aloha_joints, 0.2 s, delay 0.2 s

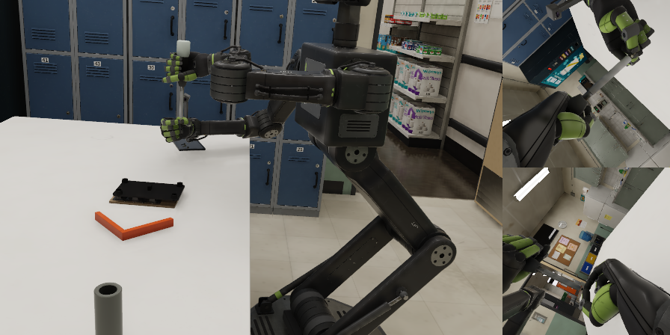R joints 11 40 -17 93 146 -54 3, 439 -153 163, -28 92 28, 96 29 0, 0, tips 18 40 106, 19 53 107, 6 44 64, -10 42 58, -22 41 52. L joints 90 -5 -88 103 8 -94 -8, 500 -135 308, 92 38 -5, -37 91 17, 0, tips 35 -66 101, 20 -37 69, 6 -36 69, -9 -31 66, -21 -29 65. Torso joints 341. Base. Camera 553 1269 507, -22 -92 -31, -98 21 7
[1.568, -0.091, -1.529, 1.797, 0.143, -1.642, -0.134, 0.00, 0.035, -0.066, 0.101, 0.020, -0.037, 0.069, 0.006, -0.036, 0.069, -0.009, -0.031, 0.066, -0.021, -0.029, 0.065, 0.186, 0.705, -0.298, 1.626, 2.547, -0.950, 0.051, 0.00, 0.018, 0.040, 0.106, 0.019, 0.053, 0.107, 0.006, 0.044, 0.064, -0.010, 0.042, 0.058, -0.022, 0.041, 0.052, 0.341, 0.000, 0.000, 0.000]

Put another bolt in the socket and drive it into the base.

[1.561, -0.093, -1.530, 1.796, 0.141, -1.642, -0.130, 0.00, 0.033, -0.070, 0.098, 0.022, -0.046, 0.056, 0.005, -0.043, 0.057, -0.010, -0.042, 0.049, -0.023, -0.040, 0.046, 0.186, 0.705, -0.298, 1.627, 2.547, -0.949, 0.052, 0.00, 0.018, 0.043, 0.104, 0.020, 0.050, 0.106, 0.006, 0.044, 0.064, -0.010, 0.043, 0.057, -0.021, 0.041, 0.052, 0.341, 0.000, 0.000, 0.000]
